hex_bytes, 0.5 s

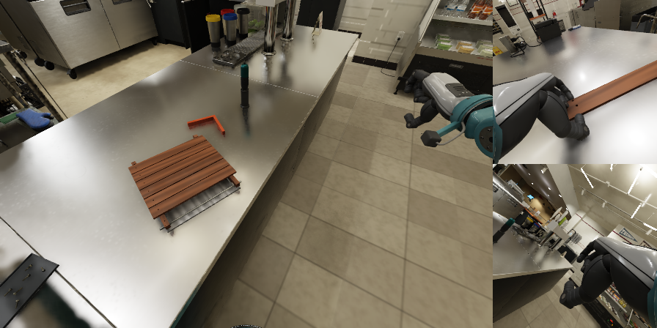R 379 276 438, 0 77 64, 1 -64 77, 30, tips 16 16 107, 16 78 108, 6 43 74. L -811 595 123, -36 91 22, 52 0 85, 21, tips 17 -21 106, 17 -71 107, 6 -43 74. Base. Head 0 48. Camera 591, 0 74 67, 100 0 0

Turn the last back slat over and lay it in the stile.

800800800800800800B078008008008008008008008008007FB7FB814800800800F258047907E181086D7D38007FF7BB800800800800800
